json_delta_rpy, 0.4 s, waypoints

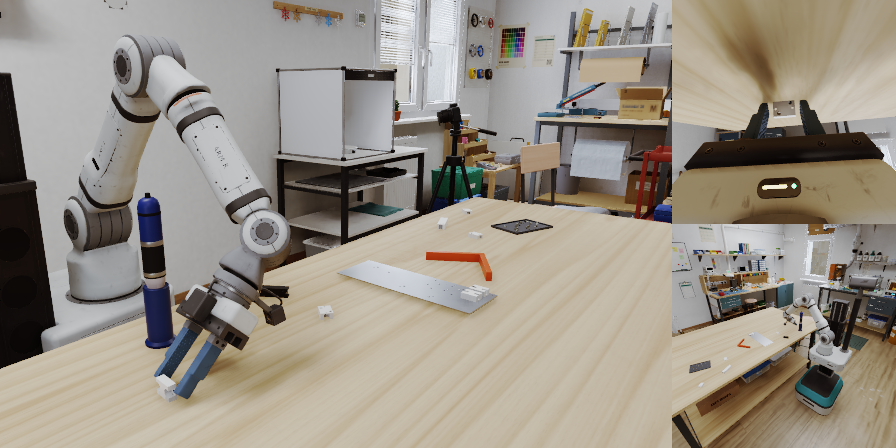R -162 -511 778, -69 13 -71, -18 -98 0, 43. Base. Camera -544 -1025 1147, 80 54 -25, 56 -83 0

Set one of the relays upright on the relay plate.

{"arm": {"position": {"x": -0.2, "y": 0.1, "z": 3.0}, "rotation": {"roll": -0.2, "pitch": -0.7, "yaw": 0.0}, "grip": 0.43}, "base": {"forward": -0.2, "left": 0.0, "turn_left": 0.0}}
